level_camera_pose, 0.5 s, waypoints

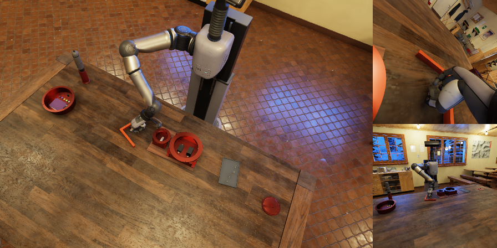R -152 1158 642, -3 100 -1, -93 -3 -36, 5, tips 15 27 91, 15 52 92, 5 36 62, -8 34 55. Base. Camera 1168, 9 85 52, 100 -10 0
R462790410497600499407497464005t500500500i500500500m500500500r500500500 B500500500

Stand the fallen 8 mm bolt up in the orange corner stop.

R462793411497600499407497464004t500501499
